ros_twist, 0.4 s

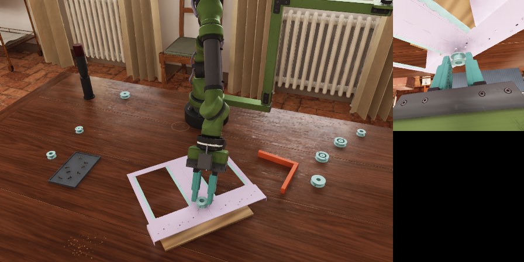R 483 159 859, 53 5 -85, -12 99 -2, 28. Camera 1028 359 1478, -76 -30 -58, -35 93 -1

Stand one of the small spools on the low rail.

twist: {linear: {x: -0.002, y: 0.000, z: -0.002}, angular: {x: 0.00, y: 0.00, z: 0.00}}
gripper: {position: 0.026}
